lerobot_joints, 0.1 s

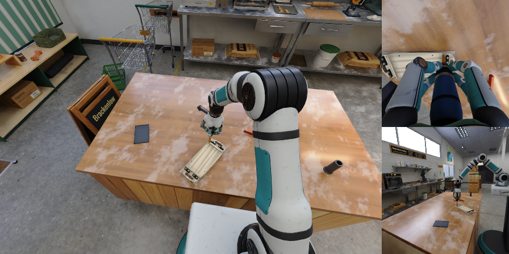R joints -17 39 99 -1 38 104, 601 165 147, 6 1 -100, 6 -100 -1, 28, tips 0 -25 146, 21 -5 146, 11 17 147, -13 17 147, -23 -7 146. Torso joints 720. Base. Camera 17 199 900, 61 9 -78, 15 -99 0
{"j1.pos": -17.1, "j2.pos": 39.1, "j3.pos": 99.5, "j4.pos": -0.7, "j5.pos": 38.0, "j6.pos": 104.4, "grip.pos": 18, "thumb_x.pos": 0.0, "thumb_y.pos": -24.5, "thumb_z.pos": 146.0, "index_x.pos": 20.8, "index_y.pos": -5.4, "index_z.pos": 146.3, "middle_x.pos": 11.4, "middle_y.pos": 16.6, "middle_z.pos": 146.5, "ring_x.pos": -12.6, "ring_y.pos": 17.3, "ring_z.pos": 146.7, "little_x.pos": -23.4, "little_y.pos": -6.5, "little_z.pos": 146.0, "t1.pos": 720.0, "forward.pos": 0.0, "left.pos": 0.0, "turn_left.pos": 0.0}

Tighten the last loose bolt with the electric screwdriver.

{"j1.pos": -17.1, "j2.pos": 39.4, "j3.pos": 99.6, "j4.pos": -0.6, "j5.pos": 37.6, "j6.pos": 104.5, "grip.pos": 8, "thumb_x.pos": 3.0, "thumb_y.pos": 6.6, "thumb_z.pos": 125.9, "index_x.pos": -22.2, "index_y.pos": 7.7, "index_z.pos": 107.2, "middle_x.pos": -11.1, "middle_y.pos": -12.6, "middle_z.pos": 120.4, "ring_x.pos": 11.4, "ring_y.pos": -18.7, "ring_z.pos": 111.7, "little_x.pos": 17.7, "little_y.pos": 2.5, "little_z.pos": 114.0, "t1.pos": 719.8, "forward.pos": -0.1, "left.pos": 0.2, "turn_left.pos": 0.0}
